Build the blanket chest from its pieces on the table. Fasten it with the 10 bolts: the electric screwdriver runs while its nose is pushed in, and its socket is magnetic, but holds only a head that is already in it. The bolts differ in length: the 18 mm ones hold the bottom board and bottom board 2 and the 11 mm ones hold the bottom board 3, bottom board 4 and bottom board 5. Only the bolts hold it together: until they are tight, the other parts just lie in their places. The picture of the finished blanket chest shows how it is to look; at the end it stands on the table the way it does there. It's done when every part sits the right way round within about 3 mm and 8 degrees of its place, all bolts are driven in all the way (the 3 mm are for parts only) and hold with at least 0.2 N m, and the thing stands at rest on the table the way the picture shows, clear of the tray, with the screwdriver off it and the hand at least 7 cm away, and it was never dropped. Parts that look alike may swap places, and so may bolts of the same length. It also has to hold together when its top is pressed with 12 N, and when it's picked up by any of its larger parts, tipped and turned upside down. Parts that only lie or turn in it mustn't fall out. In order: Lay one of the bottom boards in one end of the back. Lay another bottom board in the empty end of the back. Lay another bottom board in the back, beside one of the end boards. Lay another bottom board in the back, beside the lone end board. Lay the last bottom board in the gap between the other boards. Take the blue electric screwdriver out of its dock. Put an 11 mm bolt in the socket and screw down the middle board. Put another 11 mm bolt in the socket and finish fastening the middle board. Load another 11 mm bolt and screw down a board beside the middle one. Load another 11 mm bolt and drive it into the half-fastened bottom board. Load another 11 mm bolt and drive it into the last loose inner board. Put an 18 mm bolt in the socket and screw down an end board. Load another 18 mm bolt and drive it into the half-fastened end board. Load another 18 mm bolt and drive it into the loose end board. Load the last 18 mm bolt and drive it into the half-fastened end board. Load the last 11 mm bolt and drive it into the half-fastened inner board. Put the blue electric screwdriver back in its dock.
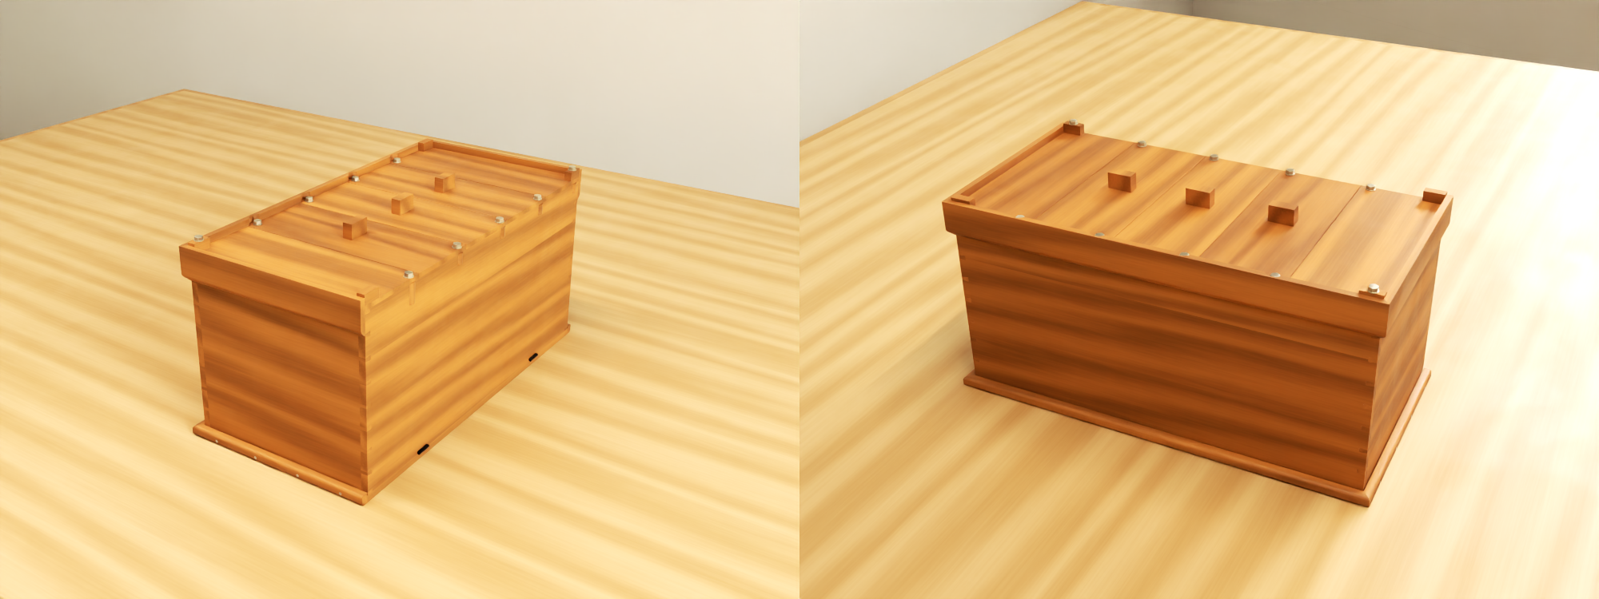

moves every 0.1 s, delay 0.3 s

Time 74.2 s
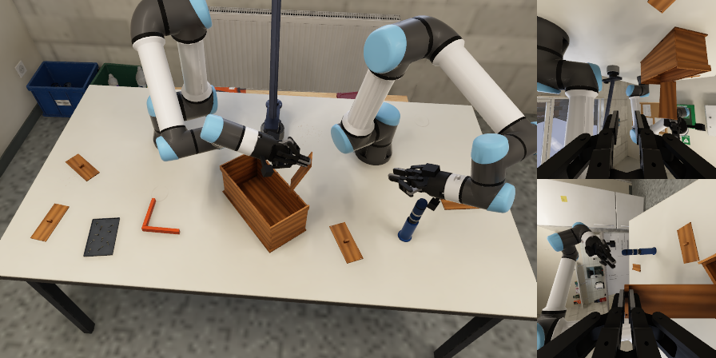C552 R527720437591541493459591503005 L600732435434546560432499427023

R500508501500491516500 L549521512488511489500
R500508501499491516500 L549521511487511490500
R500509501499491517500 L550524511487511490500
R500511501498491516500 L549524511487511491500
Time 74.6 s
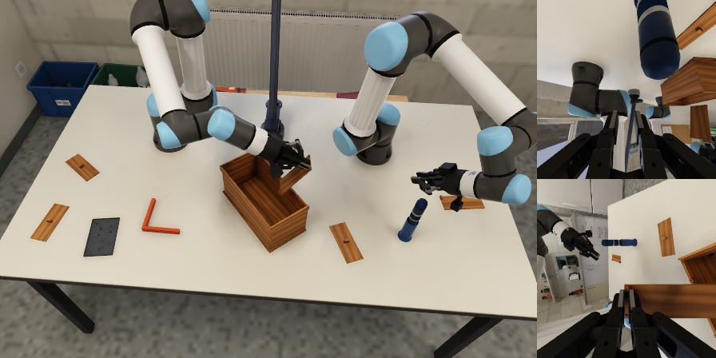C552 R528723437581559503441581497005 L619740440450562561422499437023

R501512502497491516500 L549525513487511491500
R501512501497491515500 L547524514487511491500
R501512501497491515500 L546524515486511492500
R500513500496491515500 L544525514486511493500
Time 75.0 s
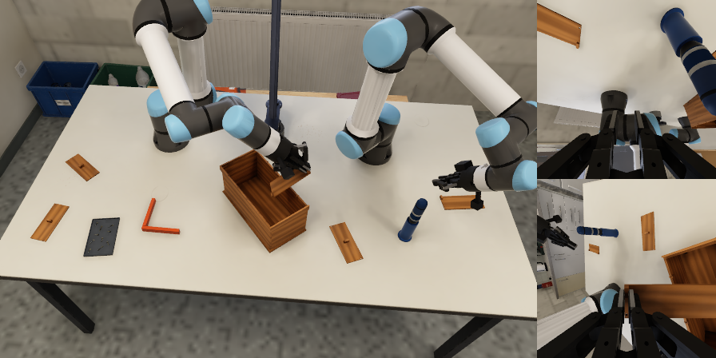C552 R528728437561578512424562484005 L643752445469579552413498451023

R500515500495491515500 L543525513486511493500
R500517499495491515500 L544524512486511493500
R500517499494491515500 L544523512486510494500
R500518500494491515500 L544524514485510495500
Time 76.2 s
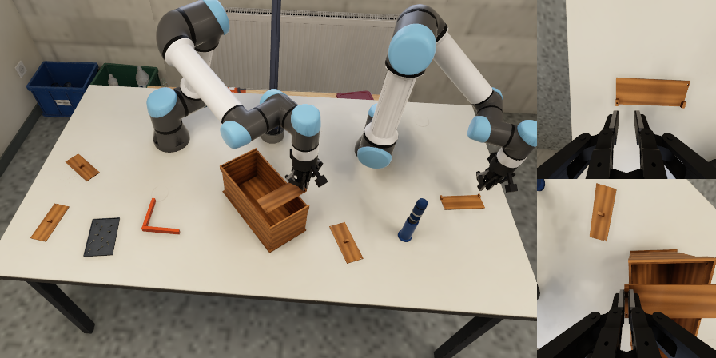C552 R528749437503600501417503444005 L696783464499600503400499491023

hold
L500500500
hold
hold
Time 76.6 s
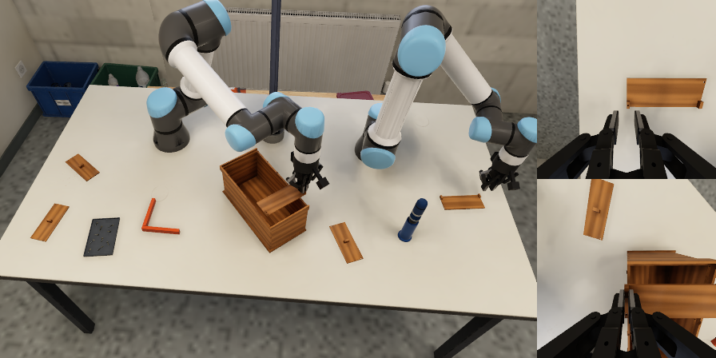C552 R528752437501600500418501443005 L699784465500600500400500494023

R501500500
hold
hold
hold
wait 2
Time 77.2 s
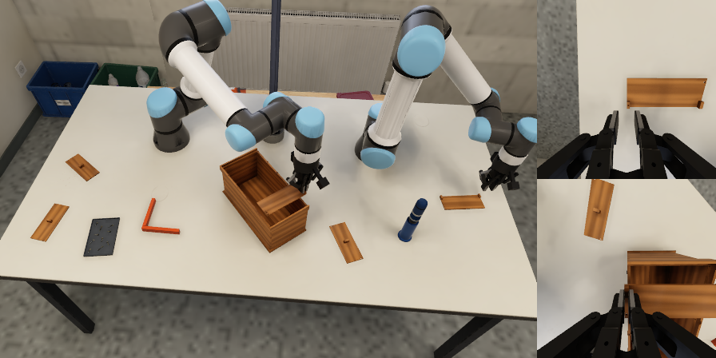C552 R528752437501600500417501444005 L699784465500600500400500494023

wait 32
L500501500
R501503498 L499504500
R503507496 L498509500
R504512494 L498516500
R505514492500499501500 L499522500
R504514493 L499521501
R503510495 L499515502
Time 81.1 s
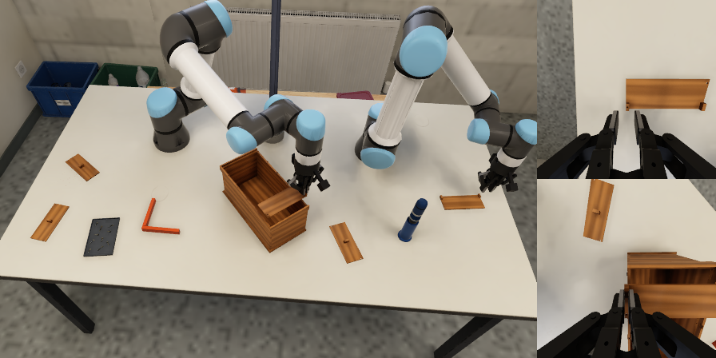C552 R529754436501600500417501444005 L699788465500600500400500494023

R501507496 L499511501
R500506498 L500508500
R500504498 L500505500
R500504498 L500503500499501500478
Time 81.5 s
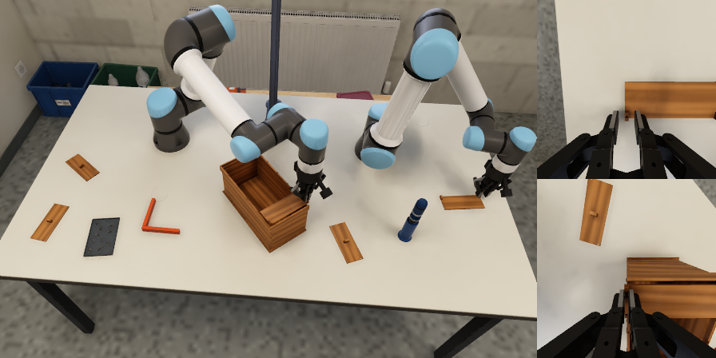C552 R530759433500600500418500443005 L698795465500600500400500494023

R500502498
R500501498 L500500500500500500500
R499501498
R499501498
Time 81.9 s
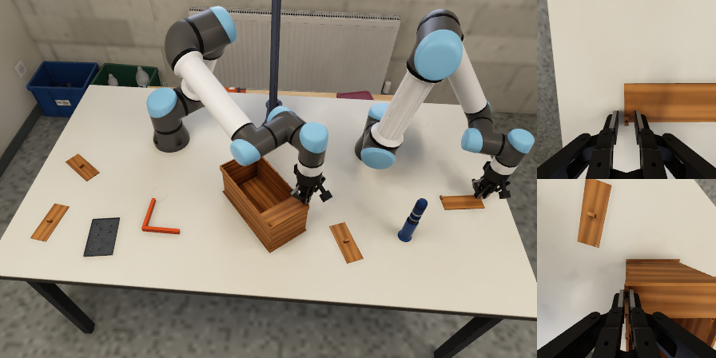C552 R530761432500600500418500443005 L698797465500600499400500495006

hold
hold
hold
hold
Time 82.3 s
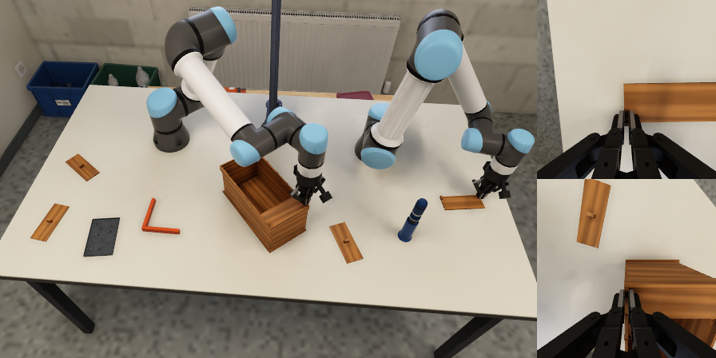C552 R530761432500600500418500443005 L698797465500600499400500495006

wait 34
R500500498500500500514
R500500498500500500510 L500496500
L499491500
L497481499
L495472497
R499496501 L488464493500499500500
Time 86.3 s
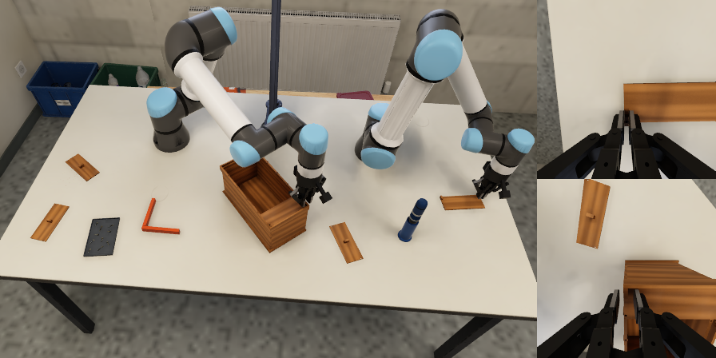C552 R530761431500600501418501443016 L698796465500600499400500495006

R498491501 L479461490500498501500
R491485501 L473460488501498501500
R481483501500499500500 L471460486501498501500
R467486501499497500500 L471461486500498501500
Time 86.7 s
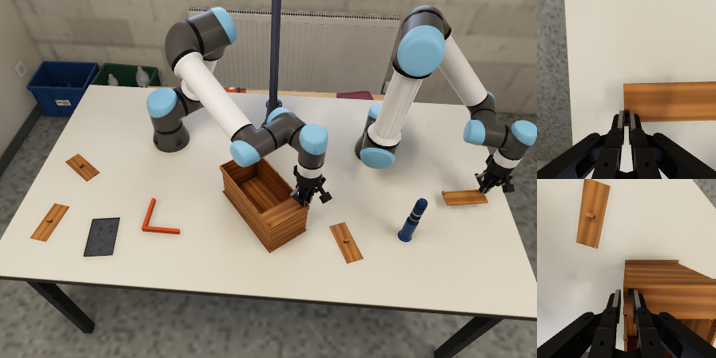C552 R530760431500600500418500443016 L694783463501600499400501494006

R454495502500495500500 L472464487500498501500
R448498503500495500500 L471463487500498501500
R448498503500495500506 L469462486500498501500
R449498502500495500500 L468462486500498501500
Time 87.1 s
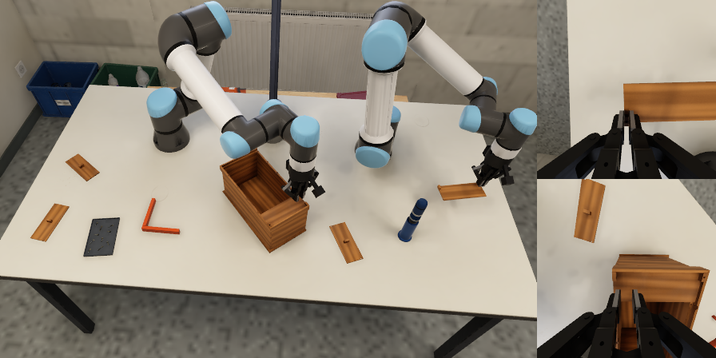C552 R519754432500600499420500440016 L682766457501600500400501491006

R448499502501495501500 L467463487500498501500
R449500501500496501500 L467464488500498501500
R450501500500496501500 L467464488500497501500
R451504500500495501500 L463474488500497502500
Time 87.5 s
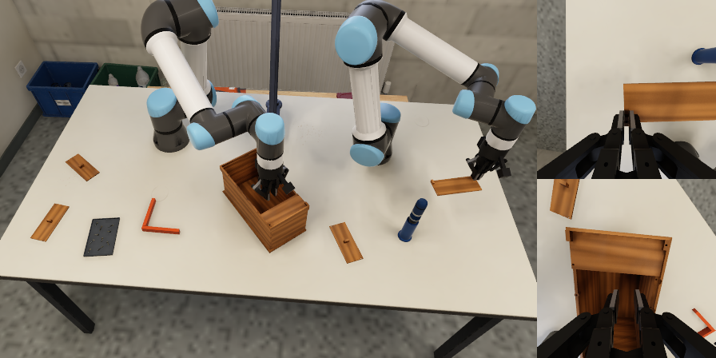C552 R496754433501600500425501434022 L668749451501600500401501488006

R450506501500495501500 L456486488500497502500
R451508502500495501500 L452497489500497501500
R453509503500495501500 L450503490500496501500
R453509502500496501500 L450505490500496501500
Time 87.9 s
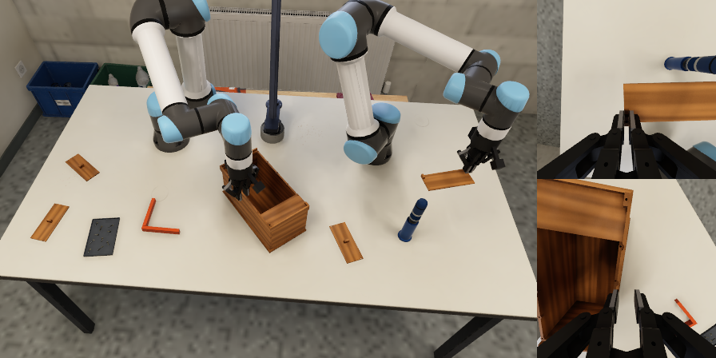C552 R474755433501600499430500429022 L652737446500600500401500483006

R452508502500496501500 L450505490500497501500
R451508501500495501500 L451504492499497501500
R450509500500495501500 L450505493499496501500
R449508500500495501500 L449505496500496501500
